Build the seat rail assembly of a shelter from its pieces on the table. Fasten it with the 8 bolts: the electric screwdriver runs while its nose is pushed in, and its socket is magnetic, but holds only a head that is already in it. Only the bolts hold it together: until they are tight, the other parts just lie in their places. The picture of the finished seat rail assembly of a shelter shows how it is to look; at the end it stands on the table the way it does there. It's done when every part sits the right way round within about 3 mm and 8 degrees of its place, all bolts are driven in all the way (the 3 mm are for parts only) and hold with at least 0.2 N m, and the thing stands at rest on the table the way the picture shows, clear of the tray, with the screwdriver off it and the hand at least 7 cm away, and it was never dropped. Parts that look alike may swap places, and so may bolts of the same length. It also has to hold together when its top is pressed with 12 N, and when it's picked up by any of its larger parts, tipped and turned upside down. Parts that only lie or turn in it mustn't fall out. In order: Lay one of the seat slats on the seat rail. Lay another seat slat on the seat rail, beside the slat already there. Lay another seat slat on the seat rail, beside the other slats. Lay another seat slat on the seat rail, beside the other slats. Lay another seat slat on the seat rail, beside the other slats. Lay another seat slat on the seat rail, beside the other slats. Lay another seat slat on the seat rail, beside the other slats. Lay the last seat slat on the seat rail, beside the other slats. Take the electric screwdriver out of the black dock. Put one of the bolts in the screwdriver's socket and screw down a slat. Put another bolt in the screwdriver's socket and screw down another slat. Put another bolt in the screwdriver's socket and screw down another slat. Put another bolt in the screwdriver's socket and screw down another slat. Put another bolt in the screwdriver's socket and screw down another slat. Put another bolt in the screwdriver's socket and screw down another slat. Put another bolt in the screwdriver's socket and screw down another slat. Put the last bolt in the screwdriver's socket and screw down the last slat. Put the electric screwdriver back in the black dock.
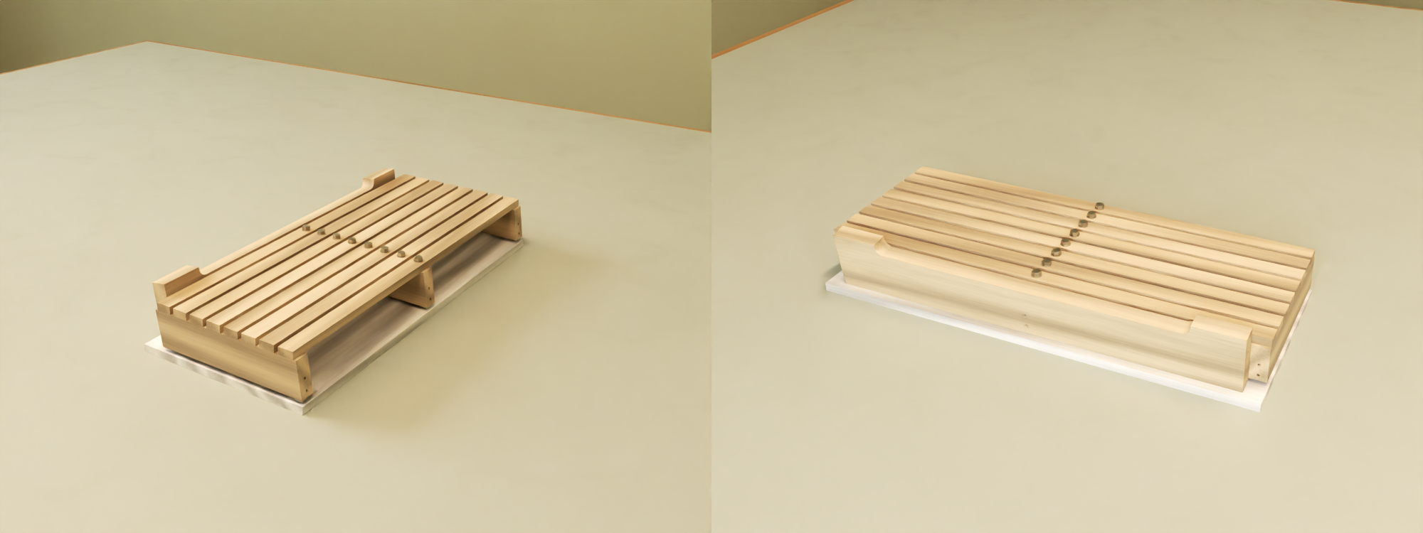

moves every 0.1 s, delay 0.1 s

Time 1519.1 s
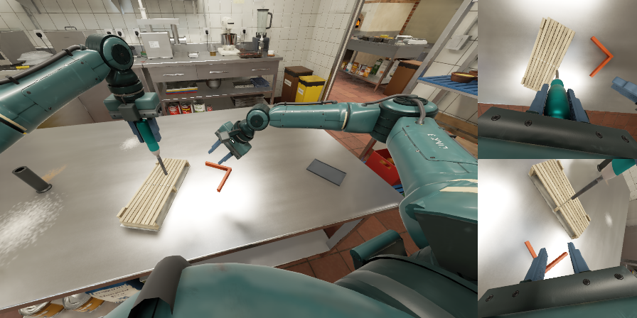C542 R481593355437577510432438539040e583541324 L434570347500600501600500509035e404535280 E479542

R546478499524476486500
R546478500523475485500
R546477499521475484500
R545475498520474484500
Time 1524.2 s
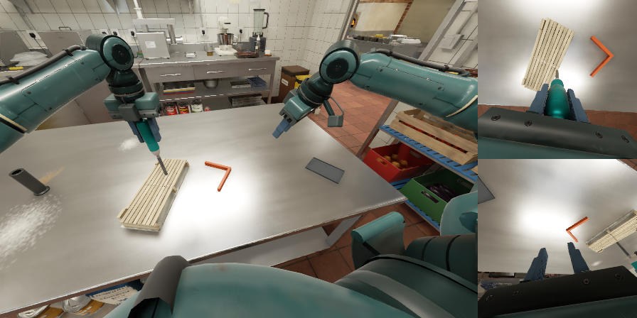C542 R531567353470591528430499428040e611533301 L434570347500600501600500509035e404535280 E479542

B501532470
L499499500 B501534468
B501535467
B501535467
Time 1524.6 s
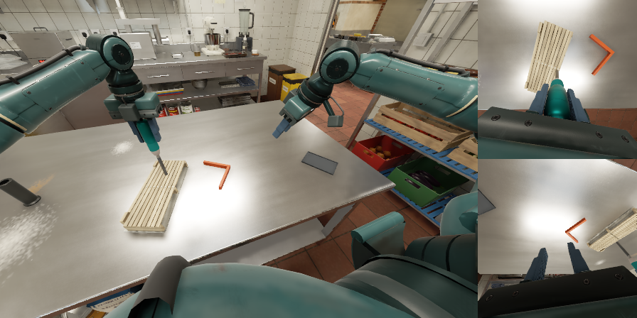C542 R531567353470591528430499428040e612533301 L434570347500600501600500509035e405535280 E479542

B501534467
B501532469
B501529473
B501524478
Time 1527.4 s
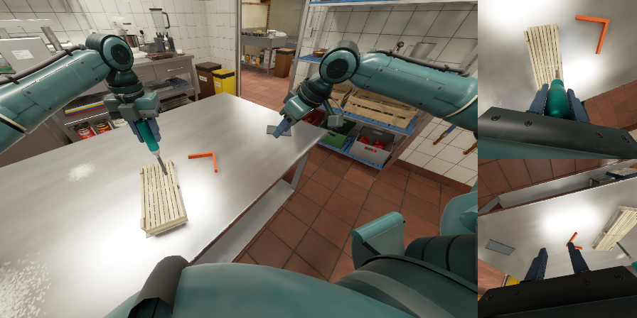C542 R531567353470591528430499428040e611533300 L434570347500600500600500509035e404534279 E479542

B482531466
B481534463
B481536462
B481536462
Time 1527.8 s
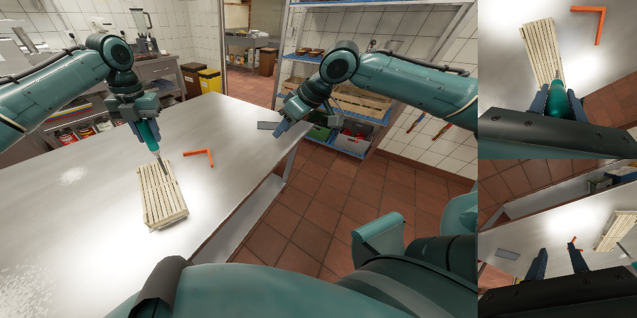C542 R531567353470591528430499428040e611533301 L434570347500600500600500509035e404535280 E479542

B482534464
B483530468
B486525473
B489519479
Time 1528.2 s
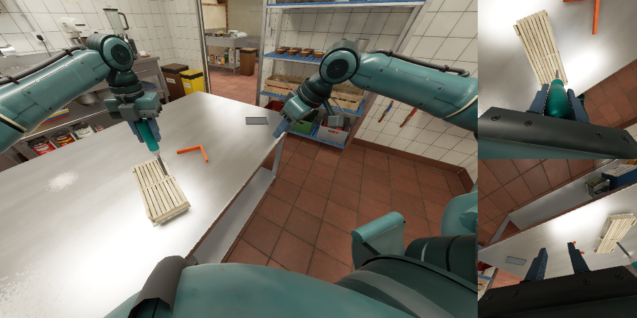C542 R531567353470591529430499428040e612533301 L434570347500600501600500509035e405535280 E479542

B493513486
B496506493
hold
hold
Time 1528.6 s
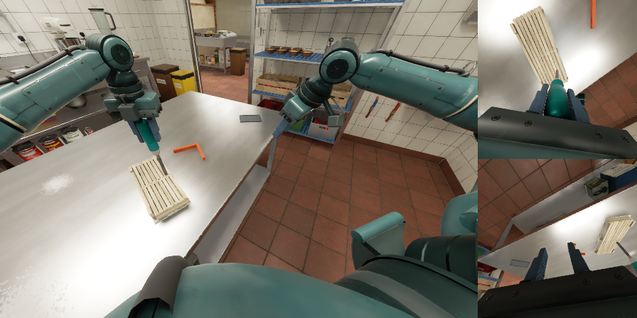C542 R531567353470591529430499428040e612533301 L434570347500600501600500509035e405535280 E479542

hold
hold
hold
hold
hold
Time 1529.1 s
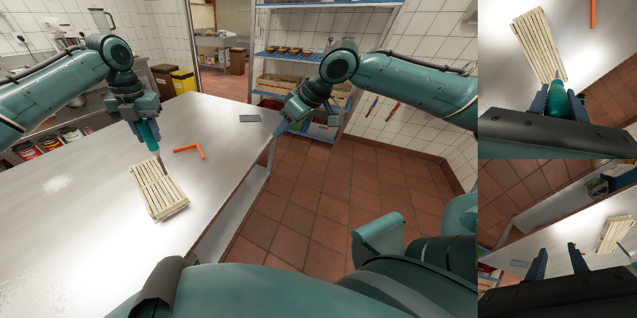C542 R531567353470591528430499428040e612533301 L434570347500600501600500509035e404535280 E479542

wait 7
E507500
E529500
E560500
E594500
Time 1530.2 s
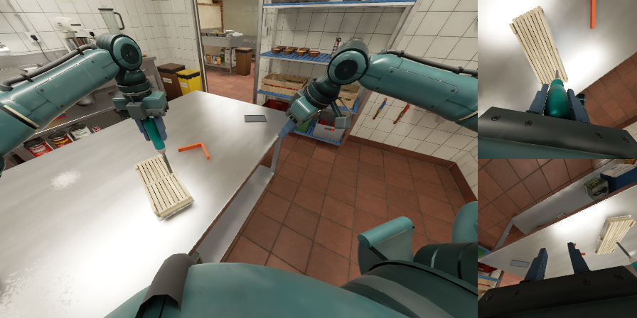C542 R538567351471591530426499432040e616533294 L441570350500600501600500503035e408535285 E483542

E622500
E638500
E641500
E629500
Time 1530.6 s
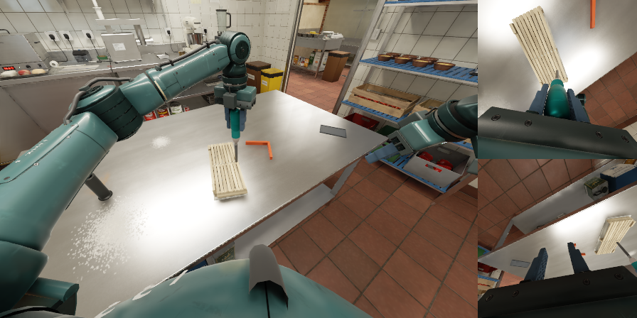C542 R593567317490591540403499477040e633533229 L507570363501600500589500454035e447535322 E512542

E605500
E570500
hold
hold
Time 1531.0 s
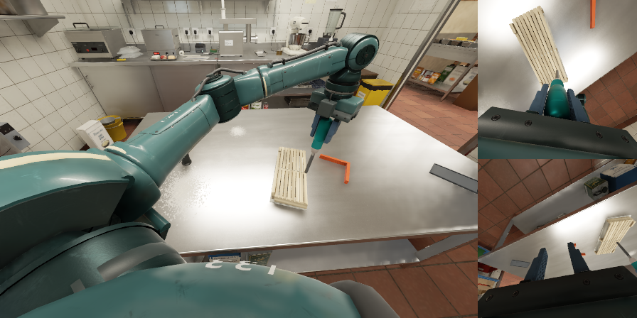C542 R621567269507591541402499519040e621533173 L563570347501600500562500421035e491535335 E536542

hold
hold
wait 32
L496499502500499500500
L490499504500498500500
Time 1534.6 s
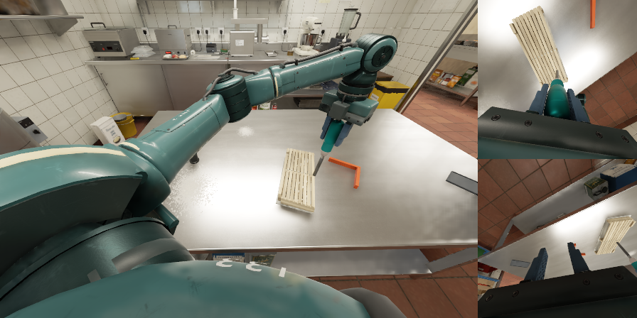C542 R622567266509591541403499522040e619533169 L567570345501600500559500419035e494535336 E538542

L479498509500495500500e479497510
L469498514500493500500e469494513
L461497518500491500500
L456498520499490500500
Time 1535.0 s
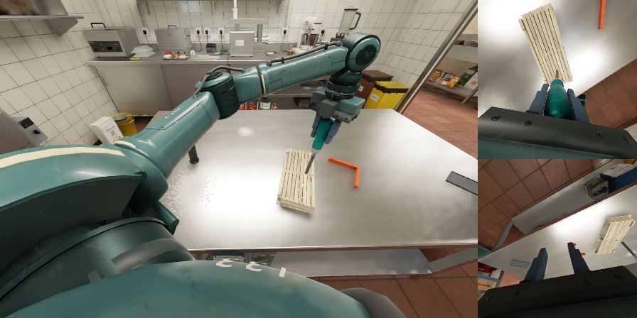C542 R622567266509591541403499522040e619533169 L558570349501600501564500423035e486534339 E538542

L453496521499489500500e454494511
L451497521500489501500
L451496521500489501500e455494505
L452497520500489500500
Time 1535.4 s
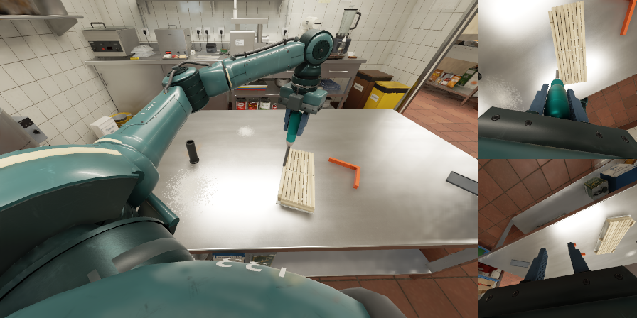C542 R622567266509591541403499522040e619533169 L539569358501600500575499434035e467533344 E538542

L452495521500489500500
L452495521500489501500
L453494521500489500500
L452495520500489500500
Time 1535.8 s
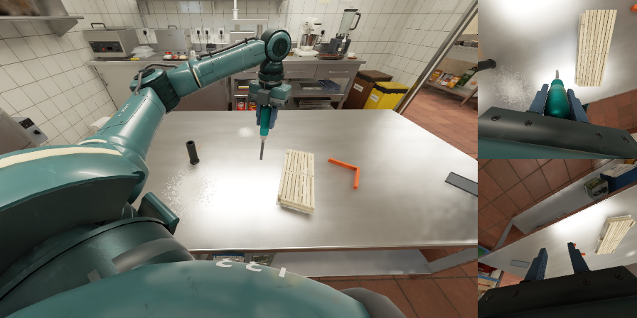C542 R622568266509591541403499522040e619533169 L518569367501600500585500448035e449534345 E538542

L452497520500489500500
L453498521500489501500
L453498521500489501500
L452497521500489500500
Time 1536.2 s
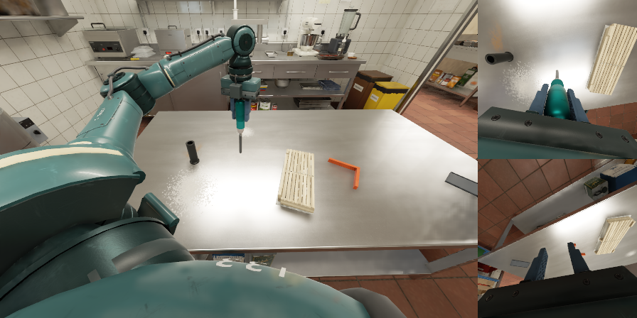C542 R622568266509591541403499522040e619533169 L498567375501600500593500462035e435535342 E538542

L451496521500489500500
L452496521500489500500
L453497521500489500500e481497490
L452498521500489501500
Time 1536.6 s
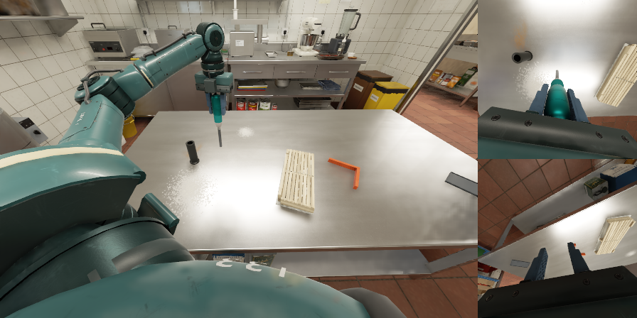C542 R622568266509591541403499522040e619533169 L478566385501600500597499478035e424536338 E538542

L452496522500489501500
L454496522500490500500
L457496520501490500500
L461496517501491500500
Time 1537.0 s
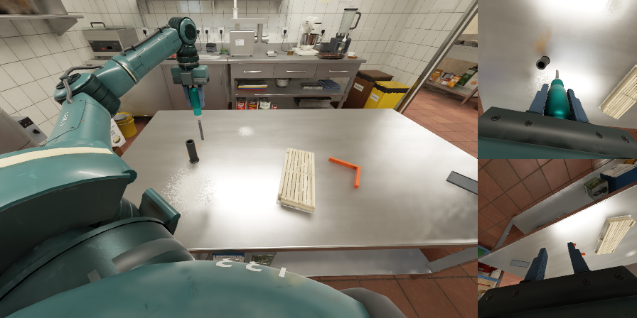C542 R622566266509591541403499522040e619533169 L458564394501600500600499493035e419534335 E538542

L471497512501493500500
L481499508500496501500
L491499504500498501500
L498499501
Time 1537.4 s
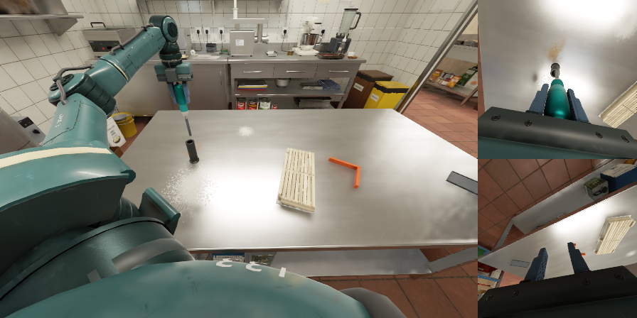C542 R622566266509591541403499522040e619533169 L444563399501600500600499504035e417534334 E538542

hold
hold
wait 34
L500500498
L501501496
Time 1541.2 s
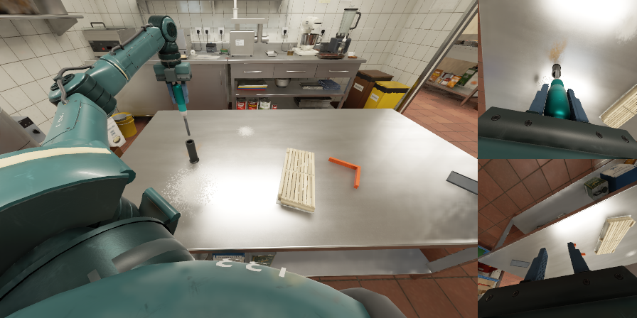C542 R622566266509591541403499522040e619533169 L444563400500600500600500504035e417534334 E538542

L501503493
L501506491
L501512490
L501517492
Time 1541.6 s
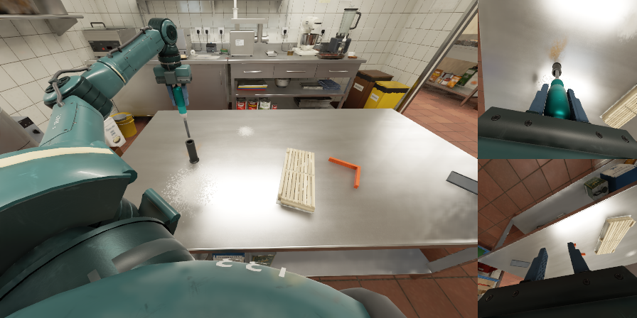C542 R622566266509591541403499522040e619533169 L444565397500600501600500504035e415535332 E538542

L500523495
L500528498
L501531499
L500531499
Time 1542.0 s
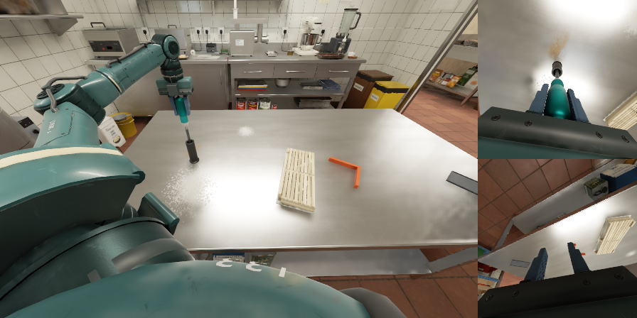C542 R622566266509591541403499522040e619533169 L444575395500600500600500504035e411538330 E538542

L500528499
L500524499
L500518499
L499511500
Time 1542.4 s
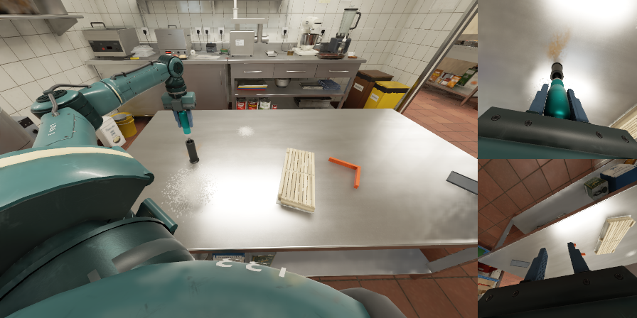C542 R622566266509591541403499522040e619533169 L445587395500600500600500504035e409540328 E538542

L499505500
L500501500
hold
hold
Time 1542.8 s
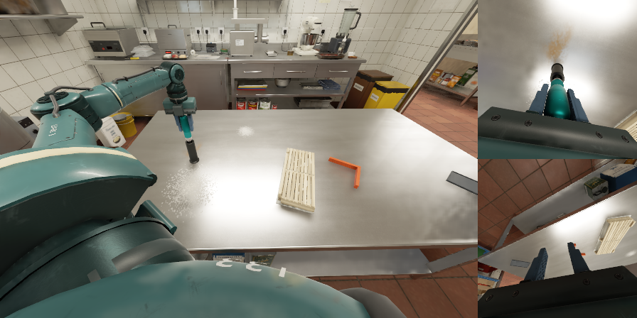C542 R622566266509591541403499522040e619533169 L444591395500600500600500504035e409541328 E538542

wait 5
L500501500
L500503500
L500504500
L500504500
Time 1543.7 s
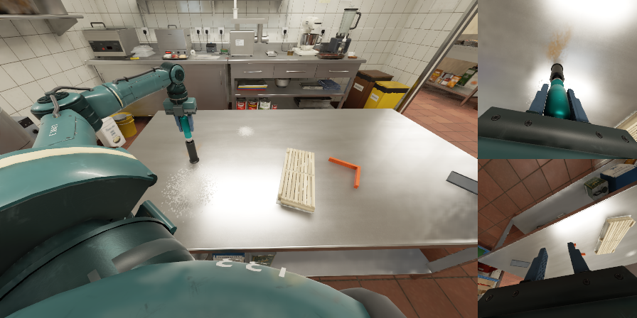C542 R622566266509591541403499522040e619533169 L444592395500600500600500504035e409541328 E538542

L499504499
L499504499
L500504500
L500503500
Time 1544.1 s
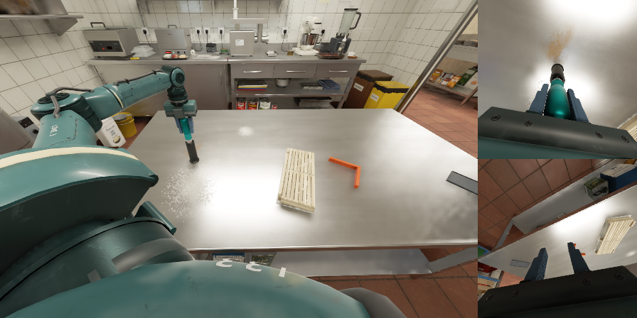C542 R622566266509591541403499522040e619533169 L444594395500600500600500504035e409541328 E538542

L500503499e500497500
L500502499
L500503499
L500504499
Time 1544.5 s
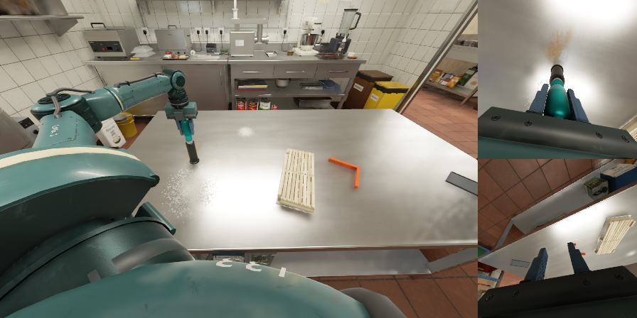C542 R622567266509591541403499522040e619533169 L444596395500600501600500504035e408542328 E538542

L500504498
L500499500500500500500
R500500500 L500499499
L500499499499500500500
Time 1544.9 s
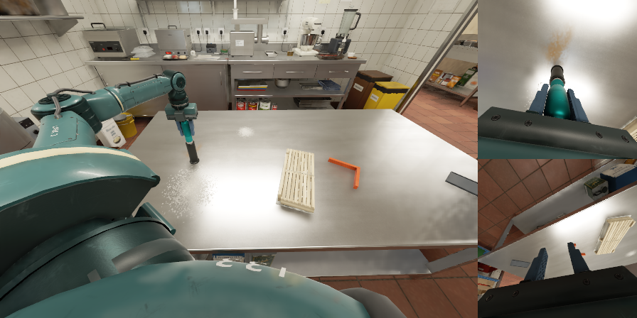C542 R622567266509591541403499522040e619533169 L444597395500600502600500504035e408542328 E538542

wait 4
L500499498
hold
hold
hold
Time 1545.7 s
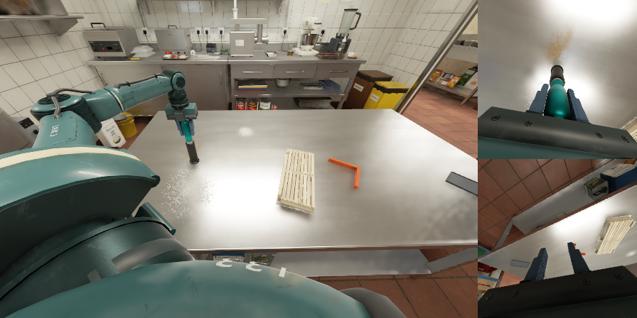C542 R622567266509591541403499522040e619533169 L444597395500600502600500504035e408542328 E538542

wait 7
L500500498499500500521
hold
hold
L500500500499500500500
hold
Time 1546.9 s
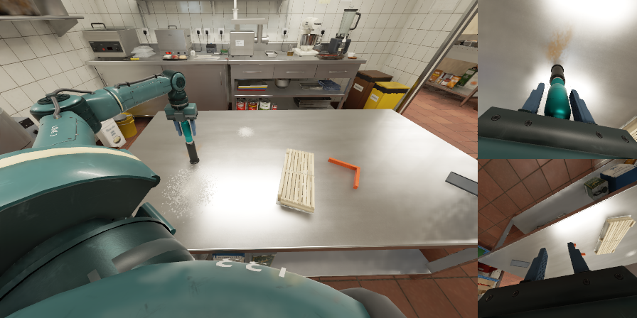C542 R622567266509591541403499522040e619533169 L444597395500600501600500504053e408542328 E538542

hold
L500499500
L501496499
L501490499
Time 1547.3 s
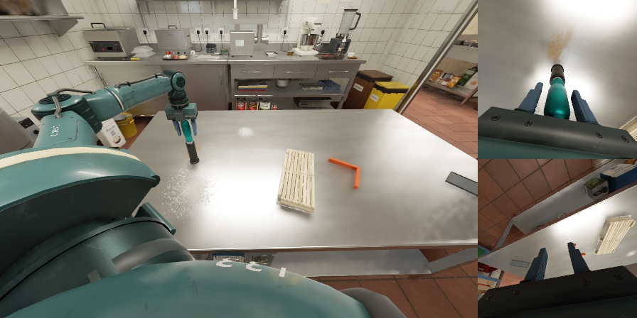C542 R622567266509591541403499522040e619533169 L444596395500600501600500504056e408542328 E538542

L500483500
L500477501
L500472501
L500468500
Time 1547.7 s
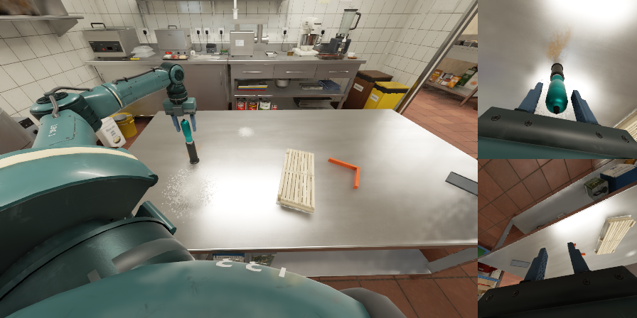C542 R622567266509591541403499522040e619533169 L444590395500600501600500504056e409541328 E538542

L499467499
L499468499
L499473500
L500478501
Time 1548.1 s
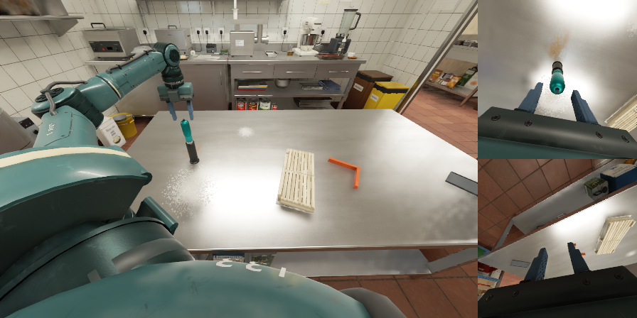C542 R622567266509591541403499522040e619533169 L444576394500600501600500504056e410539329 E538542

L501485501
L501492500
L500497500
hold
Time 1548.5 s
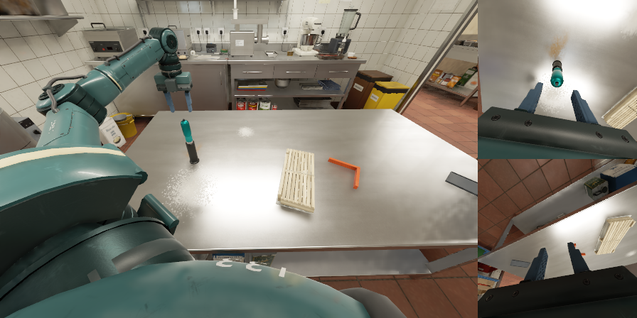C542 R622567266509591541403499522040e619533169 L444569395500600501600500504056e412538331 E538542

hold
L500500500
hold
hold
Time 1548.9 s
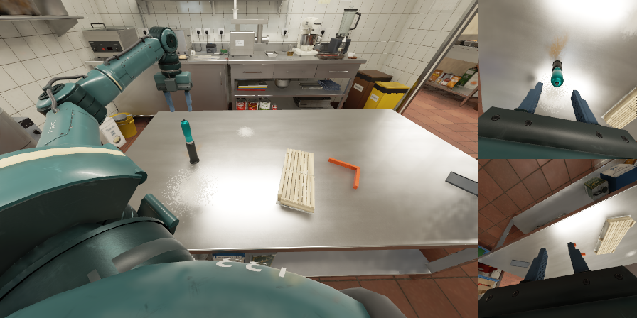C542 R622567266509591541403499522040e619533169 L444569395500600501600500504056e412538331 E538542

hold
hold
hold
hold
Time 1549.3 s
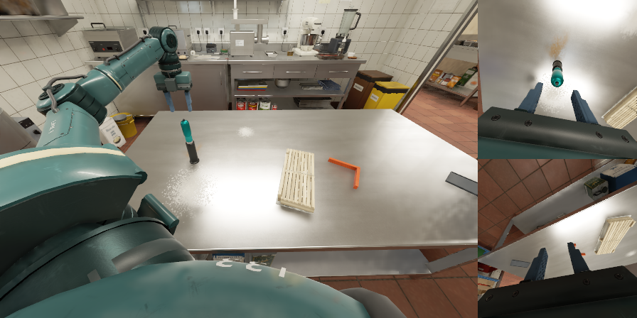C542 R622567266509591541403499522040e619533169 L444569395500600501600500504056e412538331 E538542

done
